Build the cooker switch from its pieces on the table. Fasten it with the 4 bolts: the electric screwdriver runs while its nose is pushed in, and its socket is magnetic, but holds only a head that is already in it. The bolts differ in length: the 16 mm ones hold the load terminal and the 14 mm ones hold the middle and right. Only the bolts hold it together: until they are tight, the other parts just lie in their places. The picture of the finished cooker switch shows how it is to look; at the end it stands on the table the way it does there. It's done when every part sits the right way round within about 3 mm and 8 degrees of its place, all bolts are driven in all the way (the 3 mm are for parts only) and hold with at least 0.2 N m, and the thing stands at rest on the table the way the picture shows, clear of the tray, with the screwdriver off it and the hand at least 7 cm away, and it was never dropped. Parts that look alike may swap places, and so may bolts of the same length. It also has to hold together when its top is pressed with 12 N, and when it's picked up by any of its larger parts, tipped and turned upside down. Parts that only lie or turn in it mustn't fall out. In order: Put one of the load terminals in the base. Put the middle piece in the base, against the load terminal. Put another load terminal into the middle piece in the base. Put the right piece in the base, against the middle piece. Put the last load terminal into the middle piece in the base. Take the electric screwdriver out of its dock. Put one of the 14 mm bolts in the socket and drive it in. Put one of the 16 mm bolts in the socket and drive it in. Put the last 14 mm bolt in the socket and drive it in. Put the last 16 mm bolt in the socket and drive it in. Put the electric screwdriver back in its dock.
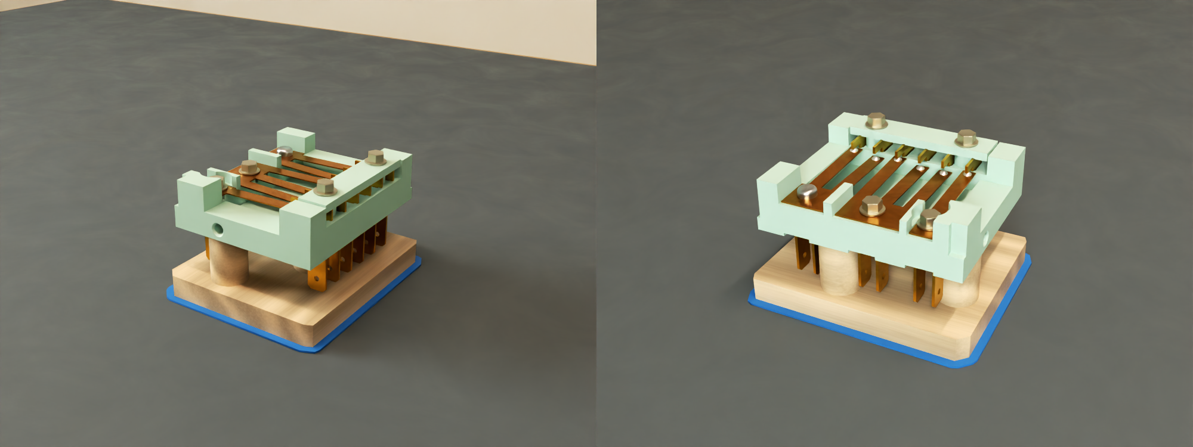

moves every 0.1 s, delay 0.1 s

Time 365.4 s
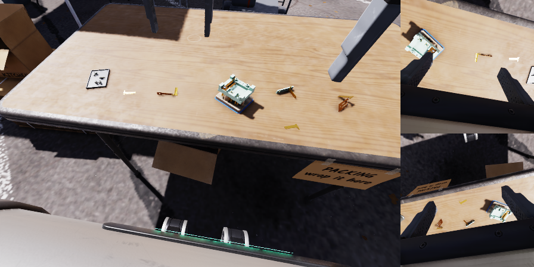C557 R554530289500600499401500515110e615509270 L490549353500600500401500515110e430504313 E509557

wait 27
L501500500 B500500496
R503500497500501500500 L506500500500501500500 B500500484
R508500493500504500500 L516500501500504500500 B500500467
R514500489500506500500 L527500501500506500500 B500500451
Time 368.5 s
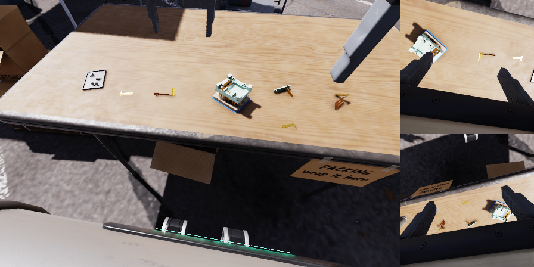C557 R554530288500600499401500516110e615509271 L491549353500600500401500516110e430504313 E509557

R516500487500506500500e512500480 L531500500500506500500 B500500440
R513500488500506500500 L527500499500506500500 B500500434
R508500491500504500500 L518499499 B500500433
R503500495500502500500 L508499500501502500500 B500500438
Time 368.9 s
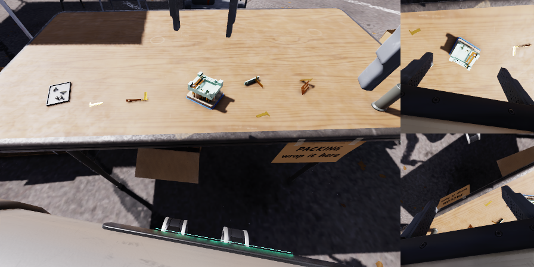C557 R560530283500600500403500525110e619509265 L503549353500600499403500525110e439504314 E509557

R499500501500500500500 L497500501501500500500 B500500448
R494500506500497500500 L487500501500498500500 B500500463
R489500510500495500500 L477500501500495500500 B500500480
R485500513500494500500 L470501500500493500500 B504500494
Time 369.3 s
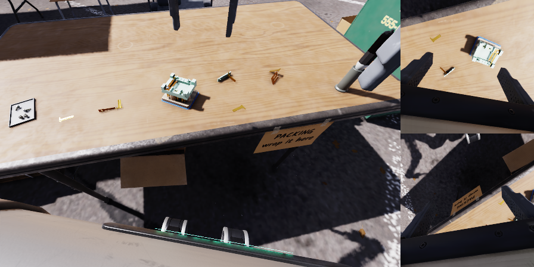C556 R559530284500600500403500523110e619509263 L500549353500600500403500524110e440504315 E509557

R485500513500494500500 L471500499500493499500 B515500500
R489500511499495500500 L479501500500495500500 B531500501
R495501508499497500500 L490502502 B545500501
L496502502 B554500501
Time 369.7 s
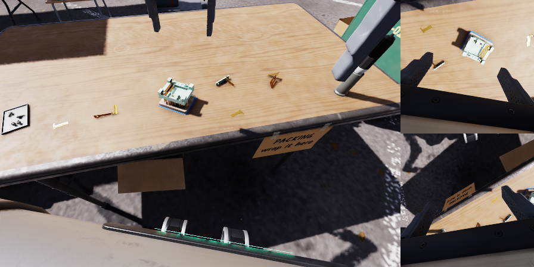C556 R554530289500600499401500515110e615509267 L490549353500600501401500515110e431504312 E509557

L498500501499500500500 B556500500
B552500500
L501500499 B542500500
B528500501
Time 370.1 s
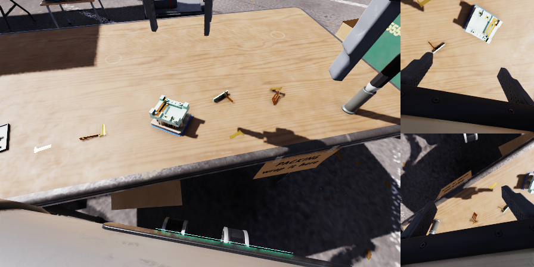C557 R553530289500600499401500515110e615508267 L489549353500600500401500515110e429504311 E509557

B512500501
R498499499 L497498498501499500500 B502500508
R495499502501498500500 L490499498501498500500 B498500522
R489500508500495500500 L479500499500496500500 B499500539
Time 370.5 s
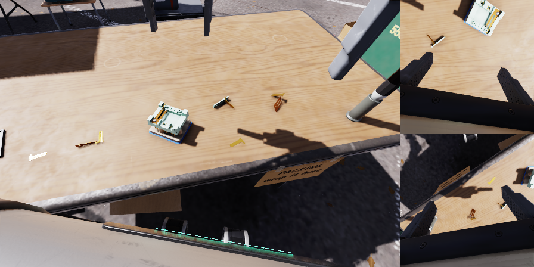C556 R553530289500600499401500515110e615509269 L489549352500600500401500514110e430504314 E509557

R484500512500494500500 L472501498499494499500e475498492 B500500554
R484500511500494499500 L471500496500493499500 B501500563
R487500508500495500500 L476499496500495500500 B501500567
R492500505500496500500 L485500497500497501500 B500500566
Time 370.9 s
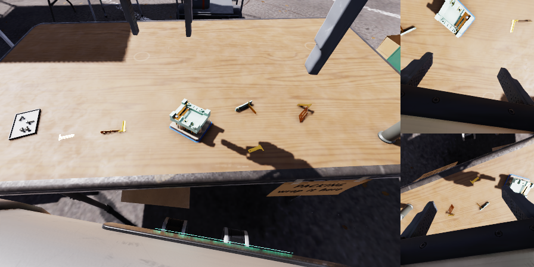C557 R547530294500600499400500506110e612508272 L478549351500600500400500506110e422504312 E509557

L495500499 B500500560
R503500498501501500500 L505500500500501500500 B500500549
R509500495501504500500 L515499502500503500500 B500500534
R514500491500506500500 L525500504500505500500 B500500517
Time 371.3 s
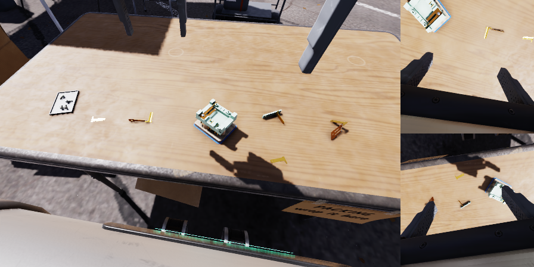C557 R547530294500600499400500505110e610508275 L477549351500600500400500506110e419505311 E509557

R516500488500506500500 L530500504500507500500
R515500489500506500500 L528500503500506500500
R510500492500504500500 L519500502500504500500
R505500496500502500500 L509500501
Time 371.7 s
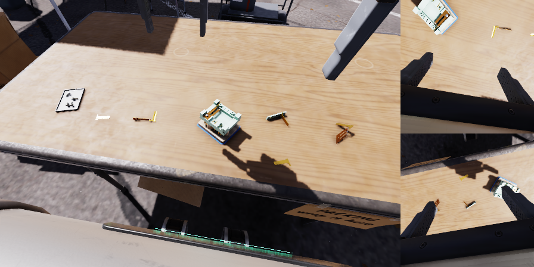C557 R553530290500600500401500514110e613509271 L488549352500600500401500514110e427504313 E509557

L503500500500501500500
L501500500
hold
hold
hold
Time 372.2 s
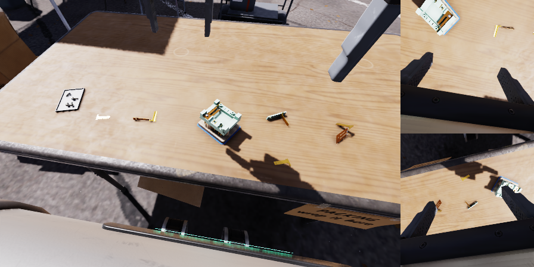C557 R554530289500600500401500515110e615509270 L490549353500600500401500515110e430504313 E509557

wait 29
E499500
E486495
E460487
E431478
E415473
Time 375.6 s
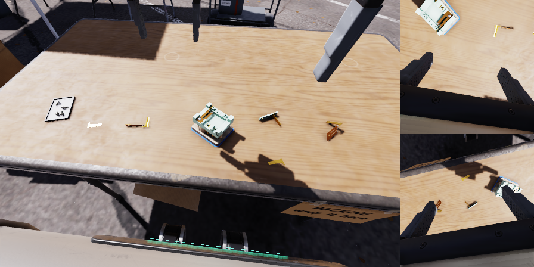C555 R548531293500600500400500506110e611510279 L479550351500600500400500506110e423505306 E504555

E421475
E447483
hold
hold
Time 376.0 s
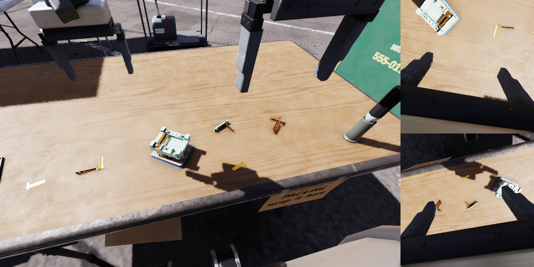C549 R528533303500600500403500475110e592511309 L444552337500600500403500476110e404507278 E486549

hold
hold
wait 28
R500503500500502500460
R500509501500504500460e505501497
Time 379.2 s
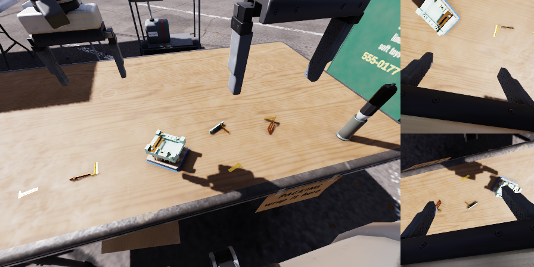C549 R526533304500600500404500474110e590512311 L442552336500600500403500474110e403507276 E485549

R501519504500509500460e510500494
R501529507500515500460e514500491
R500539510500520500470e514505492
R500546513500524500500
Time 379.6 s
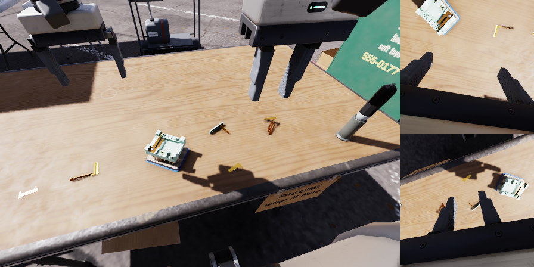C549 R527541305501600500401500487030e594512308 L442552336500600500403500474110e403507276 E485549

R499550514500526500500
R500552512500526501500
R500552510501526501500
R500551510501526500500e504518499
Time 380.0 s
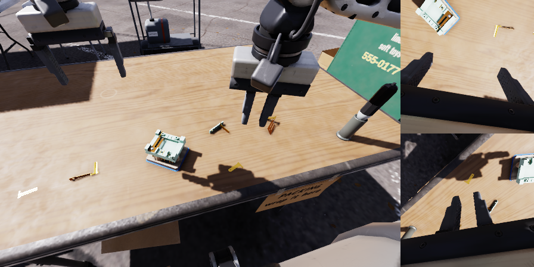C549 R527561311500600499403501524022e598519308 L442551336500600500403500474110e403507276 E485549

R501551510500526500500 Le500499500
R502551511500527500500e503524499
R502552511500526500500 Le499498500
R500552511500524500500e498526500
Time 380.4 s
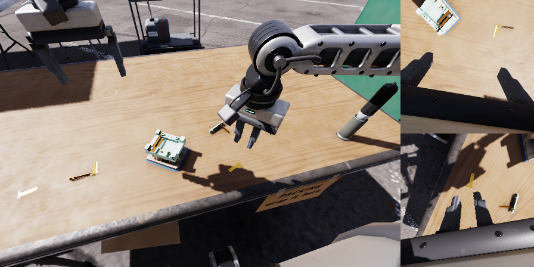C549 R527583315500600499420501560022e599527307 L442550336500600500403500474110e404506276 E485549

R498546509501520501500
R499542505501516500500
R499530504501510500500
R499518502
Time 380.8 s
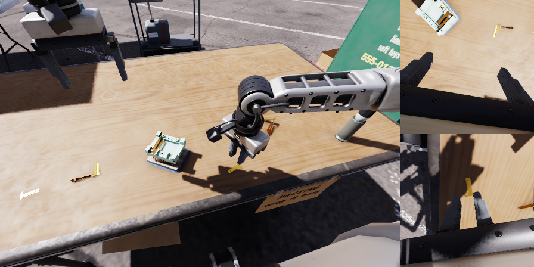C549 R527606319500600499442501581022e597539308 L442553336500600500403500474110e403507276 E485549

R500509500500501500500
R500503500
hold
hold
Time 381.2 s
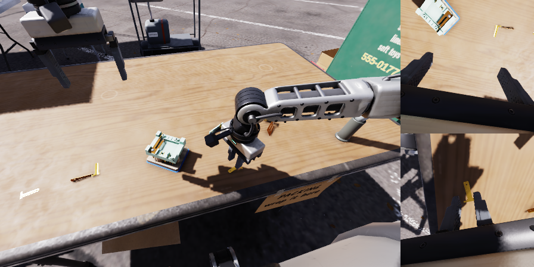C549 R527611319500600499445501584022e596542308 L442553336500600500403500474110e403507276 E485549

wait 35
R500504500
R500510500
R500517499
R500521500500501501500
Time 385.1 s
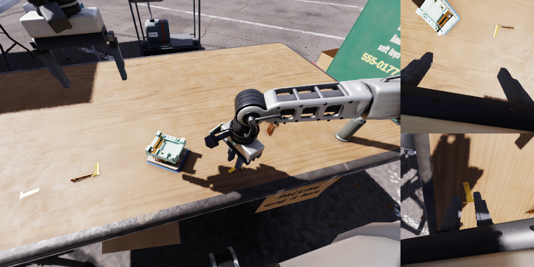C549 R527613320500600499445501584022e596543308 L442553336500600500403500474110e403507276 E485549

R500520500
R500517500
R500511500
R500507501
